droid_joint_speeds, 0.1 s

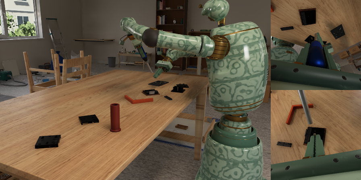R joints 86 38 -85 116 -133 50 6, 516 11 108, 32 69 -65, 91 -42 0, 2. L joints 114 32 -85 74 -91 111 41, 563 115 262, -22 -48 -85, 53 -79 30, 34. Torso joints 208. Base. Camera -101 1509 427, 44 -86 -25, -89 -46 0

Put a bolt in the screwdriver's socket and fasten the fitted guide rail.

[-0.01, -0.01, 0.00, -0.01, -0.02, 0.00, 0.01, 0.97, 0.00, 0.00, 0.00, 0.00, 0.00, 0.00, 0.00, 1.00, 0.000, 0.000, 0.000, 0.00]
